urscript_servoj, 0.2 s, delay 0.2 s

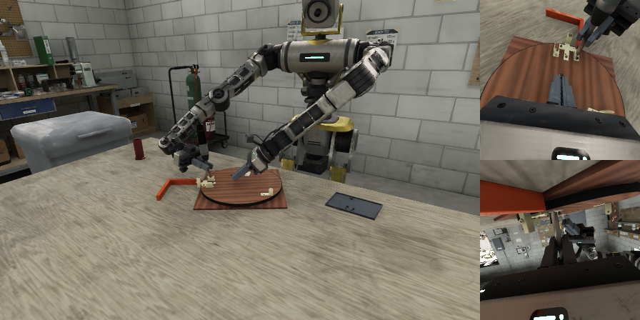R joints 58 28 -114 9 14 98 -129, 508 -259 75, 8 97 -24, -100 8 -2, 12. L joints 81 -2 -131 70 -11 -8 -67, 496 -150 52, 35 -70 -62, -90 -44 -1, 2. Torso joints 435. Base. Camera 1280 328 481, -80 -47 -37, -49 87 -4
servoj([1.0055, 0.4921, -1.9963, 0.1646, 0.2505, 1.7032, -2.2551]) # right
rq_move(228) # right
servoj([1.4216, -0.0332, -2.2929, 1.2298, -0.1888, -0.1390, -1.1759]) # left
rq_move(251) # left
set_torso([0.435])
set_base([0.000, 0.000, 0.0000])

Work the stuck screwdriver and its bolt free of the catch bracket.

servoj([1.0013, 0.4789, -1.9913, 0.1363, 0.2567, 1.7084, -2.2567]) # right
rq_move(232) # right
servoj([1.4206, -0.0337, -2.2927, 1.2273, -0.1890, -0.1373, -1.1759]) # left
rq_move(255) # left
set_base([0.000, 0.000, -0.0002])
